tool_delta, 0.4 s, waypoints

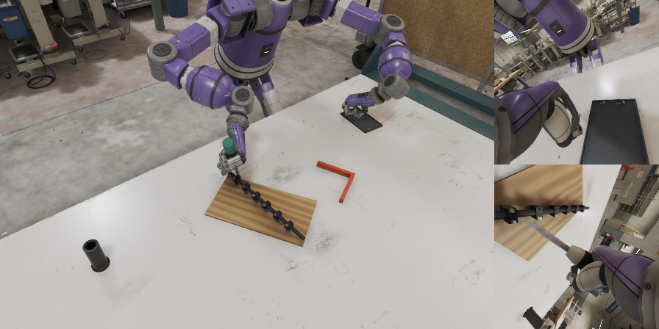R -86 672 678, -76 36 -55, 65 29 -71, 0, tips 35 64 103, 20 37 68, 5 36 68, -9 34 61. L 417 801 1115, -5 99 11, 90 9 -43, 0, tips 18 -41 106, 19 -54 107, 7 -45 63, -10 -43 56. Base. Camera 1596, 0 69 72, 100 -1 0

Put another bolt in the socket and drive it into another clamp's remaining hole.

R500500500500501500500t499501499i501509489m500507492r499510493 L460487490508507474500t501496498i501504497m500500500r500500500 B500500500
